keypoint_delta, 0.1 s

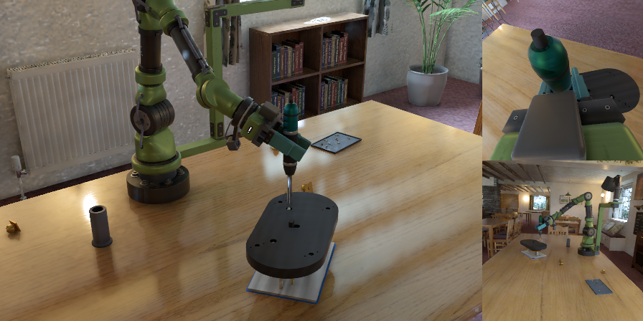R 115 473 1085, 83 47 -30, -34 0 -94, 35. Camera 718, -1 42 91, 100 2 0

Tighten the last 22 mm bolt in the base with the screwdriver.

R499505501488499467511500532
